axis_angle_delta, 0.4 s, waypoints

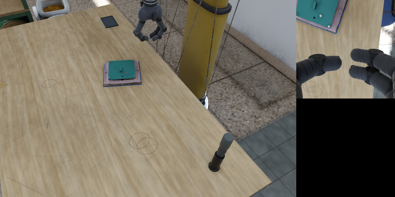R 428 247 1048, 0 0 -100, -100 9 0, 12, tips 0 -18 159, 15 17 160, -15 17 160. Base. Camera 895 1080 1696, -32 -58 -75, -88 48 1

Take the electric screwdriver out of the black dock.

position: 0.0 -0.1 0.0; gripper: 1.2; thumb: 0.0 0.0 0.0; index: 0.0 0.0 0.0; middle: 0.0 0.0 0.0
base: 0.0 2.5 0.0
